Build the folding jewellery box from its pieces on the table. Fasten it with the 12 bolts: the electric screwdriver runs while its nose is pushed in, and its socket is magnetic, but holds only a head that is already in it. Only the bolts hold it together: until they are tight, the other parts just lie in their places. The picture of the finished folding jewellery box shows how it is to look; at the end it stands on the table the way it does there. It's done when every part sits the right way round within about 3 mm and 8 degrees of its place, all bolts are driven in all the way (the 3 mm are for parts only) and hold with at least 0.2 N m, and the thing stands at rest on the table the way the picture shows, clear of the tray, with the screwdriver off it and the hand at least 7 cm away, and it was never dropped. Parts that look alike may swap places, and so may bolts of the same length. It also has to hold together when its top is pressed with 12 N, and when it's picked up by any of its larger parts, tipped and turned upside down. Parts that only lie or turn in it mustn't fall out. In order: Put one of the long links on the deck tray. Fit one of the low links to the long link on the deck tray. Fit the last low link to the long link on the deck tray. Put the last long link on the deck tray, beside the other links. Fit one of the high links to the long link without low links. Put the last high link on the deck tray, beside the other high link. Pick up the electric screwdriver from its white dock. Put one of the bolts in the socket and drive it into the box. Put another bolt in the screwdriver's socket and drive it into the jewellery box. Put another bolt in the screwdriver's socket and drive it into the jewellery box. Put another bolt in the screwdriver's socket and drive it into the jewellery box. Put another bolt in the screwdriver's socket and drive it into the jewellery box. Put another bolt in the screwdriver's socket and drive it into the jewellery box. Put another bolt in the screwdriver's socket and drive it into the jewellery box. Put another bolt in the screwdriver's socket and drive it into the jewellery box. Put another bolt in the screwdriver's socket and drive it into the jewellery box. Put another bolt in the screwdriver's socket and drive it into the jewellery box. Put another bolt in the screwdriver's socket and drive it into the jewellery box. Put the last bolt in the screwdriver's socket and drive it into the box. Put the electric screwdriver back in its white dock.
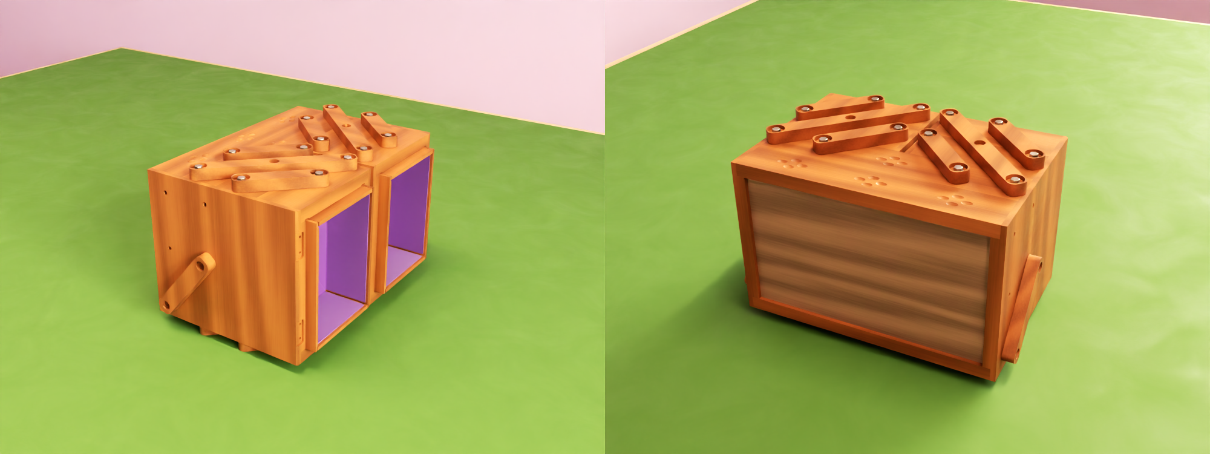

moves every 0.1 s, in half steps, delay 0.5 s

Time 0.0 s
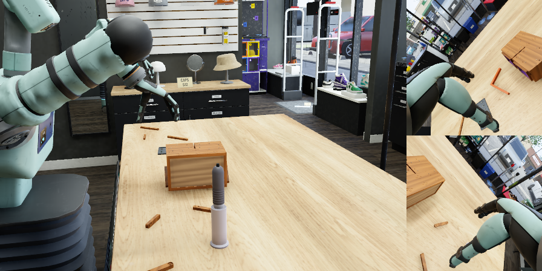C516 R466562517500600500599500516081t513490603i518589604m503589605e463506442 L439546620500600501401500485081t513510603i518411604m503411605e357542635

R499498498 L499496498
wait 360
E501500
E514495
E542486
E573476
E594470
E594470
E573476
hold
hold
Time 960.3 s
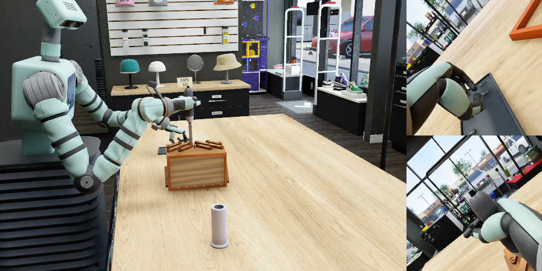C516 R491562593538504592592499462000t511546598i517526596m505535564e405615543 L473631673515599498402515484000t515470591i515451592m505463562e382604711

Ri502491493
hold
Ri502491494
Ri502493495
hold
Ri502491494
Ri502492495
hold
hold
Ri502491493
hold
hold
Ri502493495
Ri501493495
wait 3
Ri502492495
hold
L502498498500502502500
L501500496499506504500
L501500496499508504500
L501500496501508506500
L501502494499510506500
L503502493499510506500
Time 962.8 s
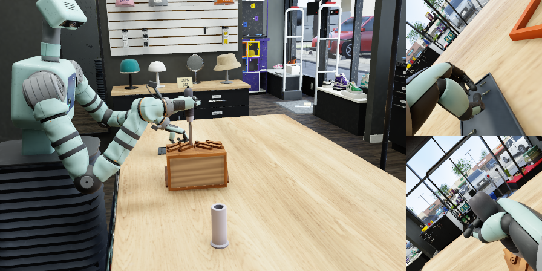C516 R491562593538504592592499462000t511546598i517526597m505535564e405615543 L473631673515599498402514485000t515470591i515451592m505463562e382604711

L501500496499508506500
L501500496501510506500
L503500495501510506500
L503500495499508506500
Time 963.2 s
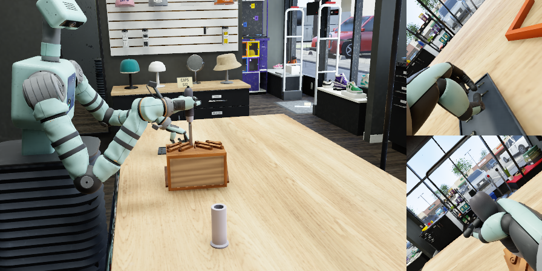C516 R491562593538504592592499462000t511546598i517526597m505535564e405615543 L473631672511599497401510490000t515470591i515451592m505463562e384602712

L501502496499508506500
L501502494499510506500
Ri502491493 L499504496501508504500
L500510498500504502500
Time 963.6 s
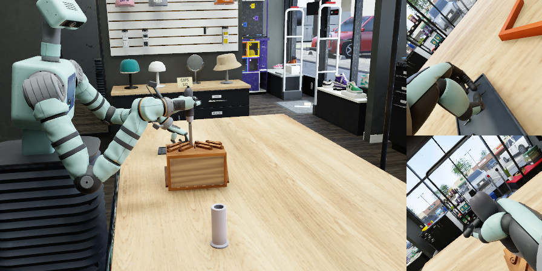C516 R491562593538504592592499462000t511546598i517526597m505535564e405615543 L474632671506600497400506498000t515470591i515451592m505463562e386600713

L498508498
Ri502493495 L498502498
Ri501493495
hold
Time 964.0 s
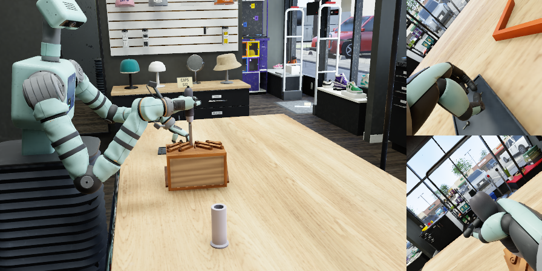C516 R491562593538504592592499462000t511546598i517526597m505535564e405615543 L474633670501600496400501505000t515470591i515451592m505463562e388599714

hold
hold
hold
Ri502492495
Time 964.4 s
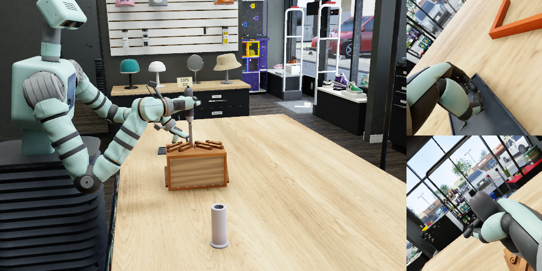C516 R491562593538504592592499462000t511546598i517526596m505535564e405615543 L474635670500600496400500506000t515470591i515451592m505463562e388599713

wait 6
L500498498
L500502498
L500504498
hold
hold
L498500500
Lt500495500i500505500
hold
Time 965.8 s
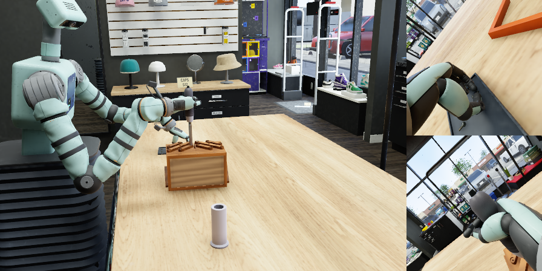C516 R491562593538504592592499462000t511546598i517526597m505535564e405615543 L474636670500600496400500506000t515470591i515451592m505463562e388599713

Ri502491493 Li501505500
Lt500501500i500501500
Lt500500499i500501499m500500499
Ri502492495 Lm500500498
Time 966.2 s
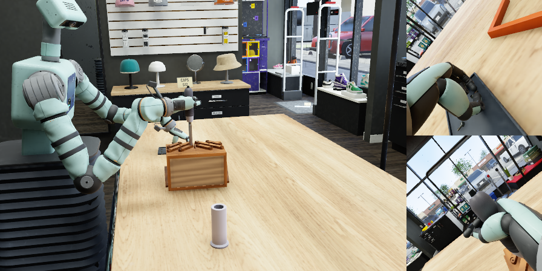C516 R491562593538504592592499462000t511546598i517526597m505535564e405615543 L474636670500600496400501506000t515469591i515452592m505463562e388599713

Lt500498499i500501499
L500498498m500500498
Lm500500498
Ri502491493
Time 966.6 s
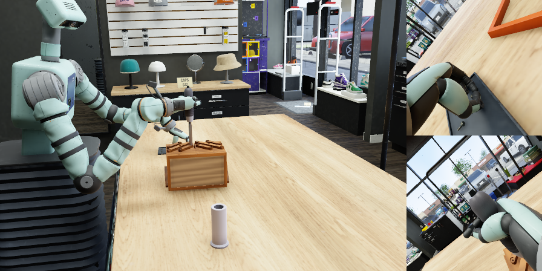C516 R491562593538504592592499462000t511546598i518525596m505535564e405615543 L474636670500600496400501506000t515467591i516455592m505463562e388599713

hold
hold
Ri502492495
hold
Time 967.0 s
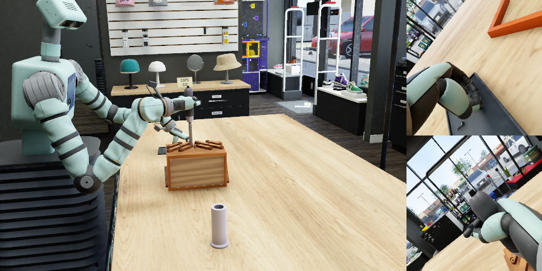C516 R491562593538504592592499462000t511546598i517526597m505535564e405615543 L474636670500600496400500506000t515466590i516455591m506463559e388599713

hold
Ri502491493 Le496512486
hold
hold
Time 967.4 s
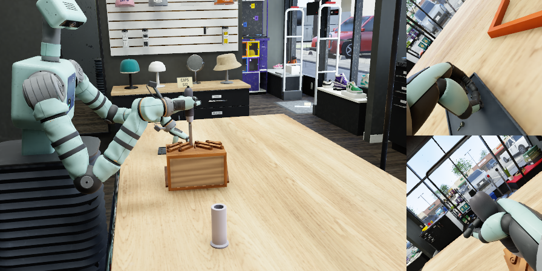C516 R491562593538504592592499462000t511546598i517526597m505535564e405615543 L474636670500600496400501506000t515466590i516455591m506463559e388599713

Ri502492495
hold
hold
Ri502491493
hold
